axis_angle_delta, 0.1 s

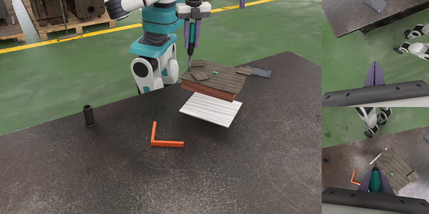R 336 -403 315, 0 0 -100, 84 54 0, 27. L 399 391 261, 0 1 -100, -76 -65 0, 2. Base. Camera 673 -1458 802, -33 73 -59, 91 41 0

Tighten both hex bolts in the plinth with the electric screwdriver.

right position: -0.1 0.0 -0.2; rotation: -0.20 0.94 0.26 0.4; gripper: 0.0
left position: 0.0 0.0 0.0; gripper: 0.0
base: 0.0 0.0 0.0
